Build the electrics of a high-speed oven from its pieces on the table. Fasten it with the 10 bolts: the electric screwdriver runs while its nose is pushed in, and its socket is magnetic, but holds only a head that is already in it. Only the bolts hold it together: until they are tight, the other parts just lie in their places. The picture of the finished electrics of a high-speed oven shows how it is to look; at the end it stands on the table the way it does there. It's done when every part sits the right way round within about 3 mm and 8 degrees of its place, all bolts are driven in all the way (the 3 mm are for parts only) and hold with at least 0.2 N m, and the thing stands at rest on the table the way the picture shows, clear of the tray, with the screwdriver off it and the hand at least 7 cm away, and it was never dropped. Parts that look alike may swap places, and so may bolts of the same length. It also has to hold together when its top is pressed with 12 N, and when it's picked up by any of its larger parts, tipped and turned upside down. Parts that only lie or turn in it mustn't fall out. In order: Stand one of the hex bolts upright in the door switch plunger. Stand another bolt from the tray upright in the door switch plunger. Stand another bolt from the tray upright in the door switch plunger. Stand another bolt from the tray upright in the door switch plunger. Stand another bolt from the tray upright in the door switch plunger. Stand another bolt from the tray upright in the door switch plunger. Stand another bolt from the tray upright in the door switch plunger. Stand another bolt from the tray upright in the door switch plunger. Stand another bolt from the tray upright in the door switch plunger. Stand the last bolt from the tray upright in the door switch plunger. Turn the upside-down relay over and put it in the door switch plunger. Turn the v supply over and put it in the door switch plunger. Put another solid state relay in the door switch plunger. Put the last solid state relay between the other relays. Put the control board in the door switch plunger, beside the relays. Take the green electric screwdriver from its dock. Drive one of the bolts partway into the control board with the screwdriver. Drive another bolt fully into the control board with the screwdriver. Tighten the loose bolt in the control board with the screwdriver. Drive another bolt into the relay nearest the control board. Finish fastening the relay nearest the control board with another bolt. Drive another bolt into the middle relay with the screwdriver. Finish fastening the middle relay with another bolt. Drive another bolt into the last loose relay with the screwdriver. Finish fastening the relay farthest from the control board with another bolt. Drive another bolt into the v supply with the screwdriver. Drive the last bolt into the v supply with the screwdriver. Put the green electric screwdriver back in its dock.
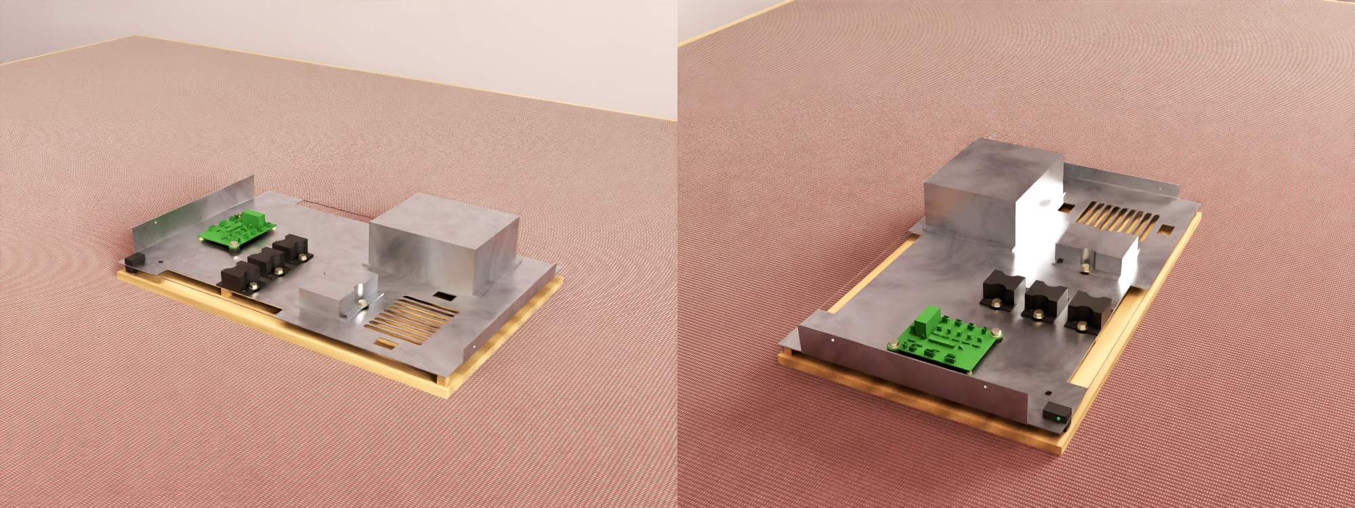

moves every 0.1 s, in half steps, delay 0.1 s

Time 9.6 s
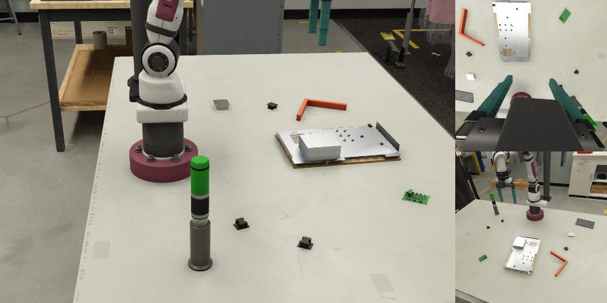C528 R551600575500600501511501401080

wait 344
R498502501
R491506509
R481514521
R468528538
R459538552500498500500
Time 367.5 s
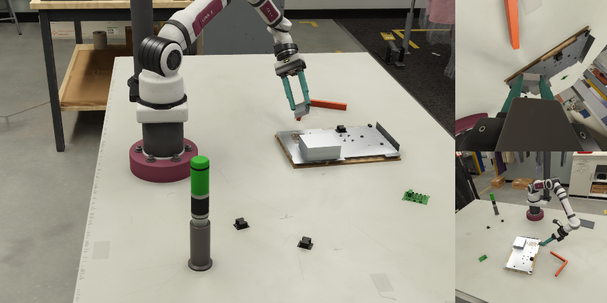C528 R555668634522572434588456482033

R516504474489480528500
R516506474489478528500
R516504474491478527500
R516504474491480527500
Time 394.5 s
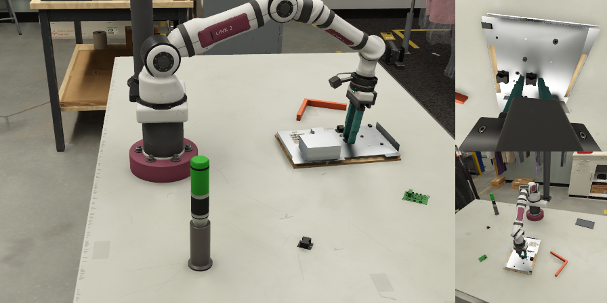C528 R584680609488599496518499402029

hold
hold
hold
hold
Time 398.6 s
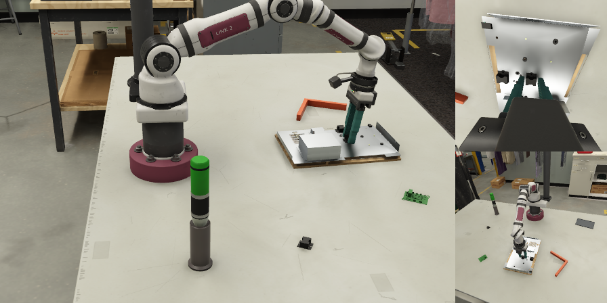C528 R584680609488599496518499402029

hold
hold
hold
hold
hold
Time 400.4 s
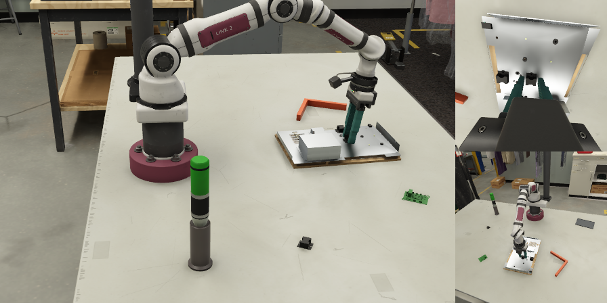C528 R584680609488599496518499402029

hold
hold
hold
hold
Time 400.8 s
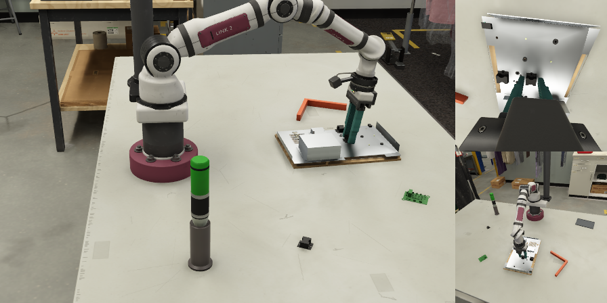C528 R584680609488599496518499402029

hold
hold
hold
hold
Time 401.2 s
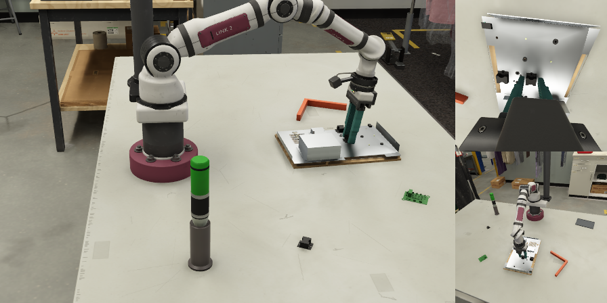C528 R584680609488599496518499402029

hold
R500496500
R500492500
R502484499
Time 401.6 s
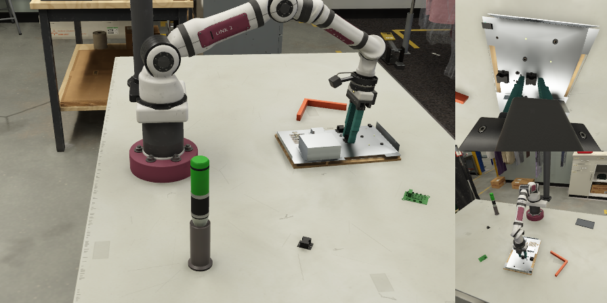C528 R584679609488599497518499402029

R502474499
R499464489500498500500
R492456475500496500500
R483458453501490502500
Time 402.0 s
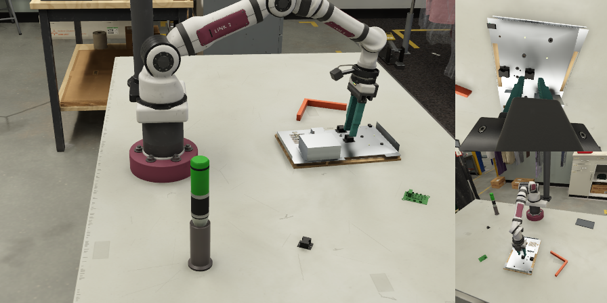C528 R584672607488599497520499402029

R476464429503484501500
R471472416502478499500
R468478409502476499500
R464482406503476501500
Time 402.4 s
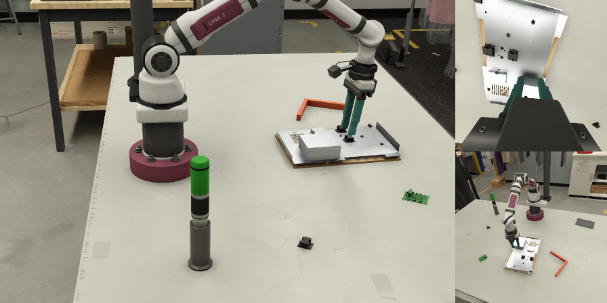C528 R577665587490599498536502407029

R459486404503476501505
R461488403502474499500
R463490404502474499500
R465494403500474500500
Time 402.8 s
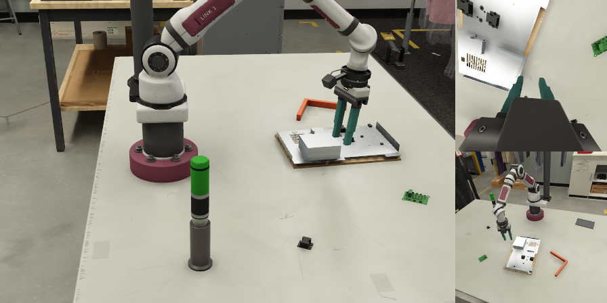C528 R569663567492600499553503415034

R467496403500474500500
R465498403502476499500
R463500404501476497500
R464502406499476498500
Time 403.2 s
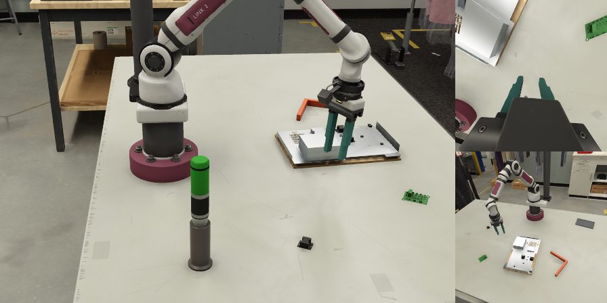C528 R562662549494600500566504425034

R464502406499474498500
R463500404499474498500
R461500403501476497500
R462500403501476497500
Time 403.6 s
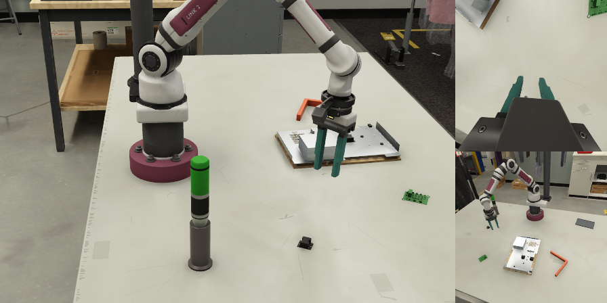C528 R553662526497600501580503440034

R464502402499474498500
R463504400498474496500
R463506400498476496500
R466516410499478498500
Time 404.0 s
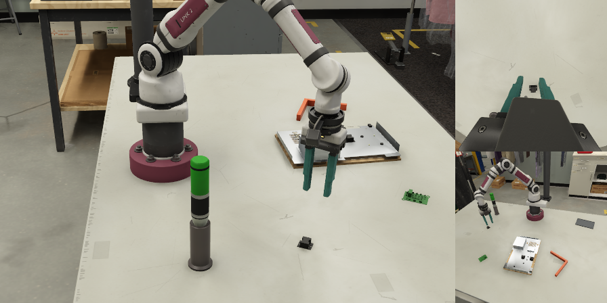C528 R546663508499600501589501454034

R473532424499482498500
R483546448497488499500
R492552475
R497546490
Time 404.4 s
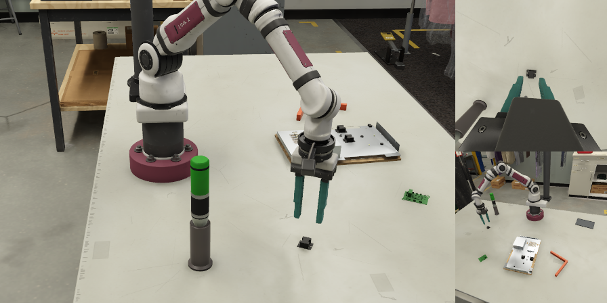C528 R542672497500600501593501463034

R498536496
R499524498
R500514500
R500508500
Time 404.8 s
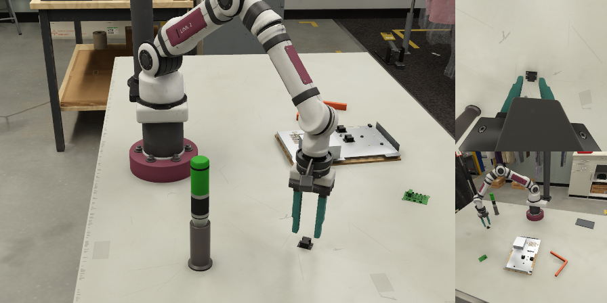C528 R542678496500600500593501462034

hold
hold
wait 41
R500500500500500500493
R500504500
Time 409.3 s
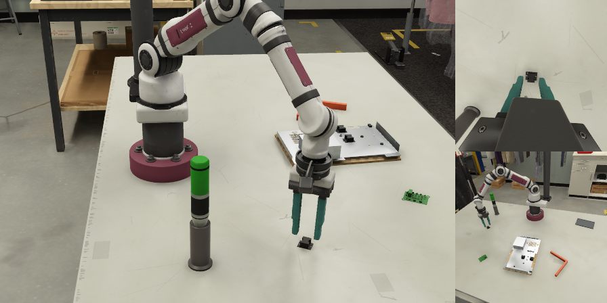C528 R542678496500600500593500462034

R500510500
R499514498
R499516498
R500518500
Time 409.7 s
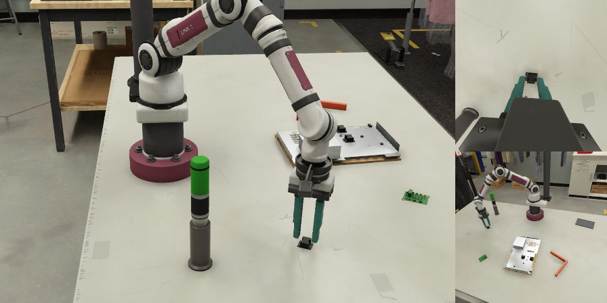C528 R542681496500600500593501462027

R502516499499498498500
R502510499
R498506501
R498504501
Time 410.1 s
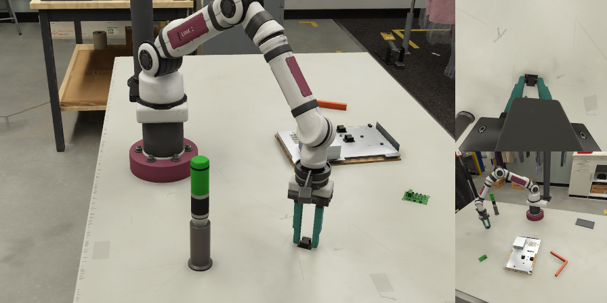C528 R542683496500600500593500463027

hold
hold
R501500502500500500492
hold
hold
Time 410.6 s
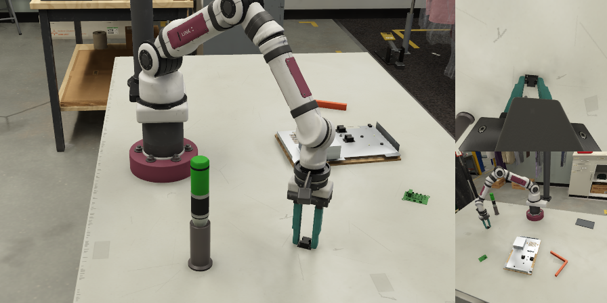C528 R542684496500600500593500463023

R499500498500500500492
hold
R500500500
hold
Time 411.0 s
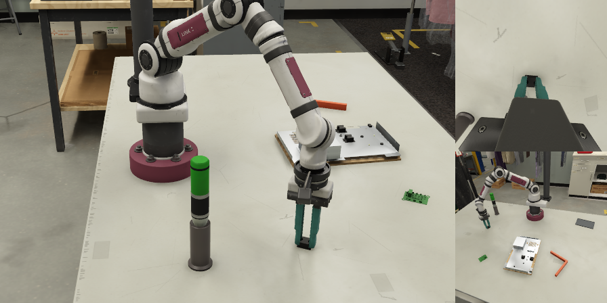C528 R542684496500600500593500463018

R500500500500500500493
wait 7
R500498500
R500494500
R503488501
R504480504
R510472511
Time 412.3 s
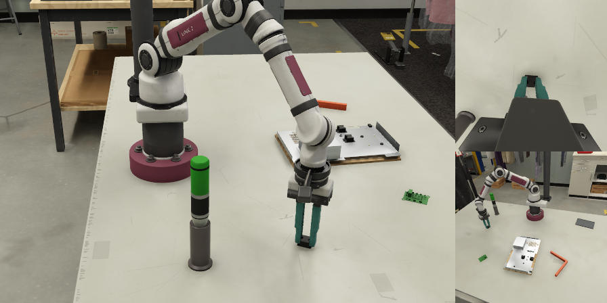C528 R542682496500600500593500463018

R524470526503498501500
R539472541503494501500
R550478555500490500500
R557480565500488500500
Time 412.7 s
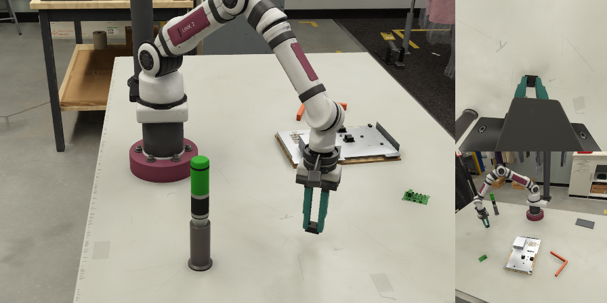C528 R549676503500600500594500466018

R563482571502488499500
R565486577502486499500
R563488580502486499500
R559490582502486499500
